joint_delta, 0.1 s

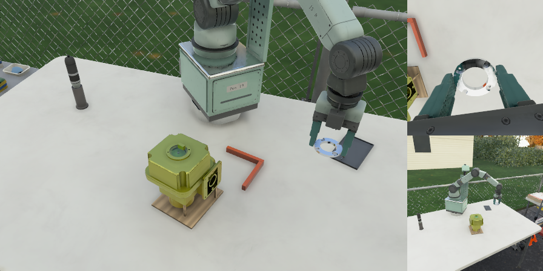R joints -90 44 2 77 -1 59 55, -12 550 256, 0 0 -100, -60 80 0, 63. Camera 514 995 810, -32 -69 -65, -91 42 0

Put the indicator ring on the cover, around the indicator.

R516471479541520491554490
